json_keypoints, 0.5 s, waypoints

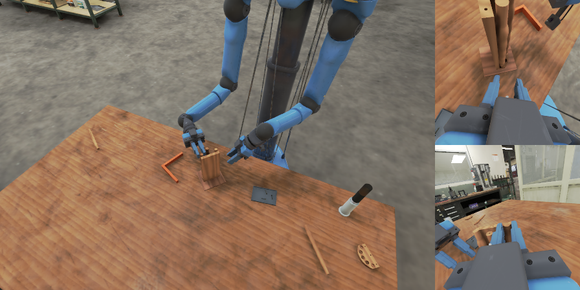R 555 -165 952, 66 75 -2, 75 -66 -1, 18. L 458 -61 863, 30 -55 -78, -89 -45 -3, 34. Base. Camera 1074 172 1724, -58 -29 -76, -43 90 -1
{"right": {"points": [476.3, -255.2, 954.8, 540.9, -152.3, 952.5, 569.8, -177.6, 952.3]}, "left": {"points": [421.9, 4.4, 956.3, 434.1, -73.3, 861.7, 482.4, -49.1, 863.5]}, "base": [0.0, 0.0, 0.000]}

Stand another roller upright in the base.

{"right": {"points": [467.1, -266.3, 954.4, 531.8, -163.4, 953.0, 560.6, -188.7, 952.7]}, "left": {"points": [421.3, 5.0, 956.9, 434.8, -72.7, 862.4, 483.0, -48.0, 864.6]}, "base": [0.0, -0.3, 0.000]}
